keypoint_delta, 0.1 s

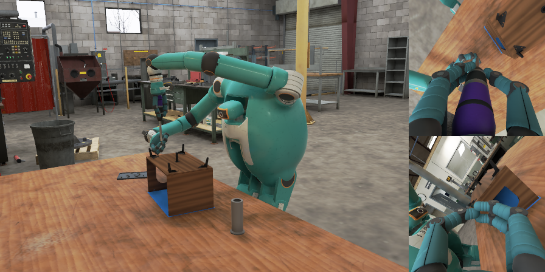R -203 381 1672, 37 -1 -93, -58 78 -24, 0, tips 0 -4 129, 12 4 130, -12 4 130. L -205 236 1673, 8 100 0, -32 2 -95, 18, tips 0 20 144, 12 -10 146, -12 -20 146. Base. Camera 1319, -1 20 98, 100 3 0

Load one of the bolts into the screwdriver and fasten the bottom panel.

R500500500t500503499i500498498m500498498 L501501500505500515496500487t500470485i500509497m500533481 B500500500
